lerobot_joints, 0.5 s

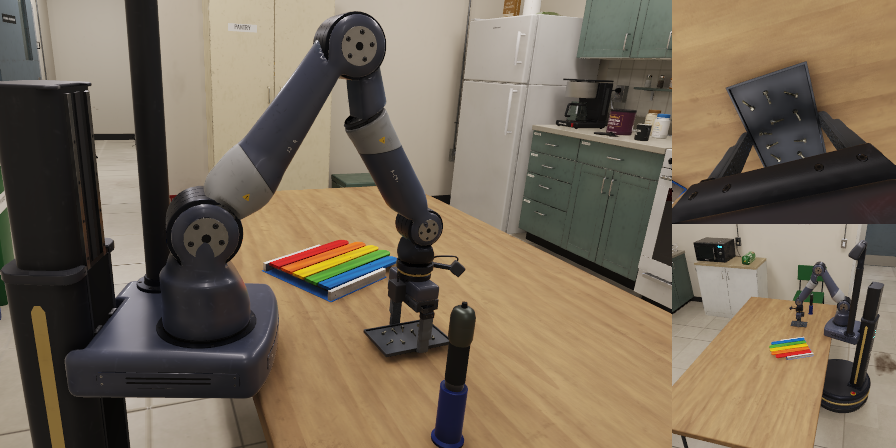R joints -16 44 104 -1 32 -4, 431 102 25, -1 -1 -100, 35 -94 1, 96. Torso joints 472. Base. Camera 234 -770 522, 5 95 -30, 100 -4 4
{"j1.pos": -15.6, "j2.pos": 44.0, "j3.pos": 104.0, "j4.pos": -0.6, "j5.pos": 32.0, "j6.pos": -4.2, "grip.pos": 87, "t1.pos": 471.7, "forward.pos": 0.0, "left.pos": 0.0, "turn_left.pos": 0.0}

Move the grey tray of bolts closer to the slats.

{"j1.pos": -21.1, "j2.pos": 43.1, "j3.pos": 103.0, "j4.pos": 0.0, "j5.pos": 33.5, "j6.pos": -18.2, "grip.pos": 77, "t1.pos": 472.0, "forward.pos": 0.1, "left.pos": 0.0, "turn_left.pos": 0.0}
